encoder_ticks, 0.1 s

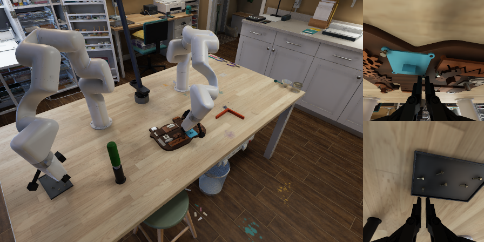R joints -39 16 -9 127 11 48 19, 360 -634 55, -5 20 -98, -97 -26 0, 8. L joints 26 41 9 90 11 72 32, 457 -6 45, -47 -3 -88, 7 -100 0, 6. Camera 1099 -630 826, -57 53 -63, 66 75 2
1606,2228,1945,3493,2169,2600,2268,8,2343,2510,2154,3077,2178,2870,2416,6

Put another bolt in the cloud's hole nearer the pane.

1606,2228,1945,3493,2169,2600,2268,9,2343,2511,2154,3078,2177,2868,2416,0
